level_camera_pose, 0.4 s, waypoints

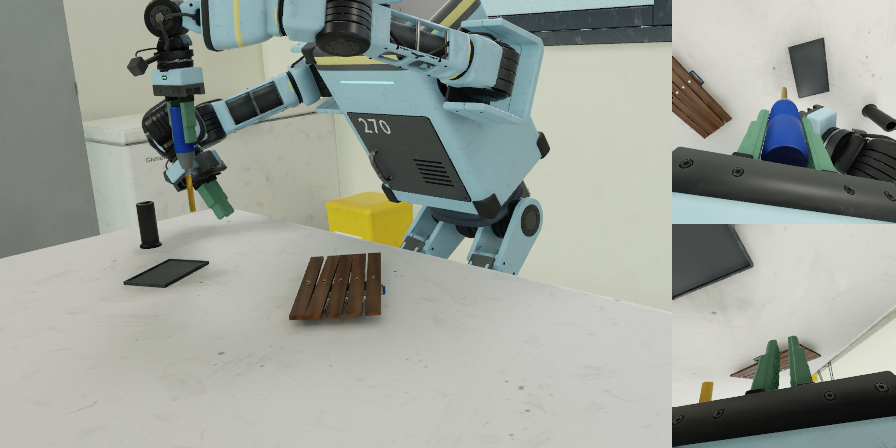R -249 346 1553, 49 82 -29, 52 -1 86, 12. L -292 184 1483, 0 100 0, -62 0 78, 36. Base. Camera 453, -2 24 97, 100 8 0
R438586638549582471552499586012 L427546621500600500438500578036 B500500500

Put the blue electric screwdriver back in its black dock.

R438586639549582470552500586012 L427546621500600500438500578000 B491438500
